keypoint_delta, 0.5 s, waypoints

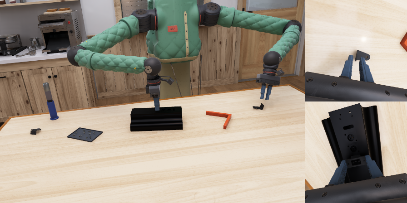R -18 537 1191, 5 100 4, -5 4 -100, 48. L 564 575 1285, -23 91 -34, -97 -24 2, 17. Base. Camera 635, -3 39 92, 100 8 0

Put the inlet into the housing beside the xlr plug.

R507500505489503481490498501 L500500500 B500500500
